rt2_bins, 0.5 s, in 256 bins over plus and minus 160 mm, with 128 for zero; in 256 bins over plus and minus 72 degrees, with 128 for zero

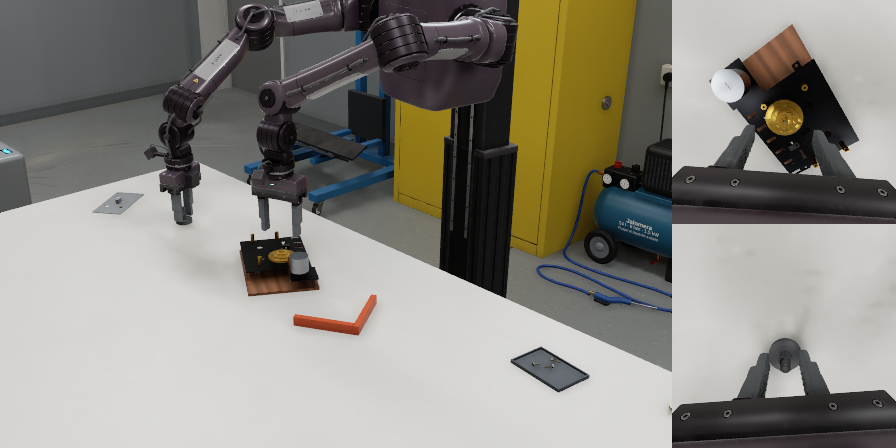R 606 -263 27, 0 0 -100, -82 -57 0, 34. L 522 96 103, 0 1 -100, 51 -86 -1, 67. Base. Camera 1288 1594 842, -47 -78 -40, -85 52 -1

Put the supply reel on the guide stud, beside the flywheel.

0 128 128 128 128 128 128 255 128 128 128 128 128 128 99 128 128 128
